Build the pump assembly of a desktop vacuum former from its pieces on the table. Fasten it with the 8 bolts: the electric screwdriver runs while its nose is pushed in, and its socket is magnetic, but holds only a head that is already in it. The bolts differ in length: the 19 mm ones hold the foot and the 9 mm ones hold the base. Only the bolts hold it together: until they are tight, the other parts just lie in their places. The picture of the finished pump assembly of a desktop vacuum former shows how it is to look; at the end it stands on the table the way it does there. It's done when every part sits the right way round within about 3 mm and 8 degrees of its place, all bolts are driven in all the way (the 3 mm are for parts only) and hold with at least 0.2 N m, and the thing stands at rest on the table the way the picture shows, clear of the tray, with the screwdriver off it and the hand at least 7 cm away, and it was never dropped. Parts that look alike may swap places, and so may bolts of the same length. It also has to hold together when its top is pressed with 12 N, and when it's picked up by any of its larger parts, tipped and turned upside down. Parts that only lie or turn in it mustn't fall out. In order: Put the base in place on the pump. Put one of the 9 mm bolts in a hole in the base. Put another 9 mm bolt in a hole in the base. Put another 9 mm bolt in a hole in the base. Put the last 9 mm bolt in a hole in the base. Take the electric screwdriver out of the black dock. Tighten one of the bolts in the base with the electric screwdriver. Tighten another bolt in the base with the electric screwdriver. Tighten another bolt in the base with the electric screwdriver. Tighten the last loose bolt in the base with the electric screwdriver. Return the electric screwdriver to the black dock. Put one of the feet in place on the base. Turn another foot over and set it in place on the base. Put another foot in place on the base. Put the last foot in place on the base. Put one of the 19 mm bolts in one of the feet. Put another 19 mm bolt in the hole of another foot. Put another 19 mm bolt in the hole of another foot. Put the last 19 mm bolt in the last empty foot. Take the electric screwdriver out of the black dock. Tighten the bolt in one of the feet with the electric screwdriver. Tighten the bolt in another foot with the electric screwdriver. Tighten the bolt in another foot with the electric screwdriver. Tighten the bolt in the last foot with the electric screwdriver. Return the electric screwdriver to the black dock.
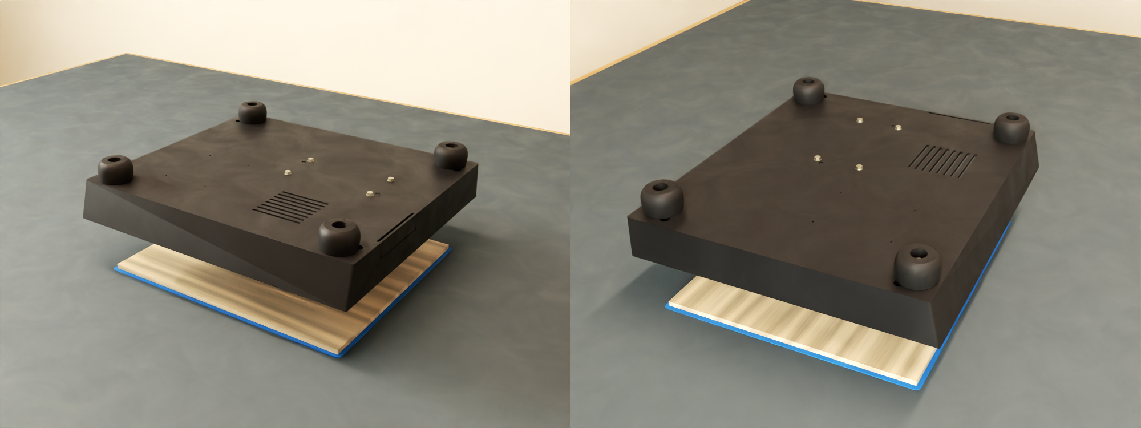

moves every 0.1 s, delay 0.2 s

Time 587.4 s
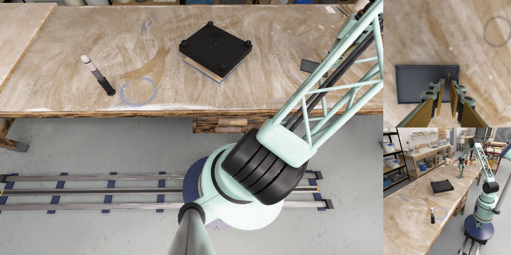C565 R692657415502600490586493449014e630494359 E474565

hold
hold
hold
R501502500
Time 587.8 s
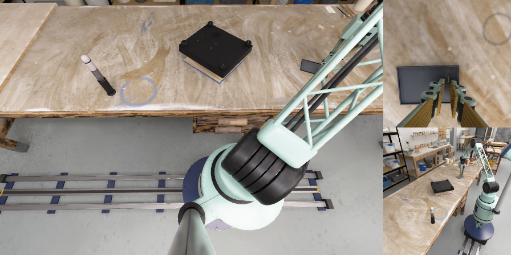C565 R692657415496600495584500446014e633494357 E474565

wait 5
R500502500500501500493
hold
hold
hold
hold
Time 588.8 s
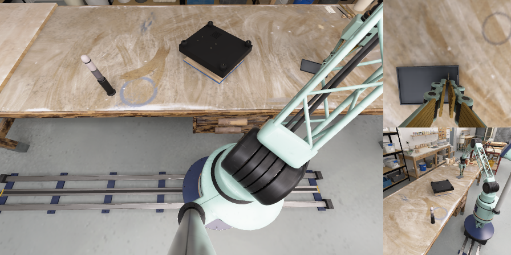C565 R692657415496600495583500445007e633494357 E474565

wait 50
R500498500
R500490500
R494478500498497500500
R483467501496492501500
R472460504493488502500
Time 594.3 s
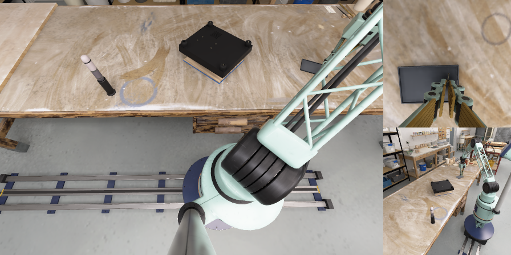C565 R692654415496600495584500445007e632494357 E474565

R464458505490485502500
R460458506488484502500
R458458504487484503500
R457459503487484503500
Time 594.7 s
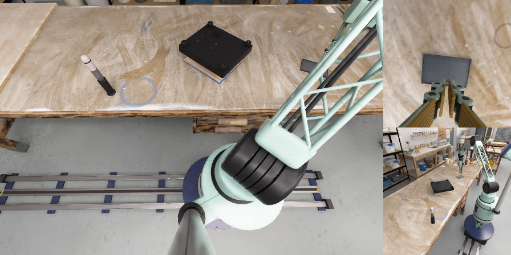C565 R680638416496599485592497461007e622486357 E474565

R454463503487485502500
R451467504487486501500
R448470505488486500500
R446474506487486500500
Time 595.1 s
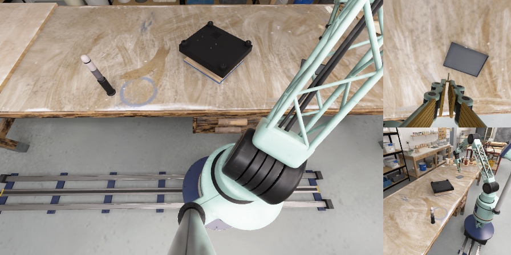C565 R662622418500595469598494484007e608479361 E474565

R443478506486485500500
R442485506485483499500
R440488505485482498500
R440490506486483497500
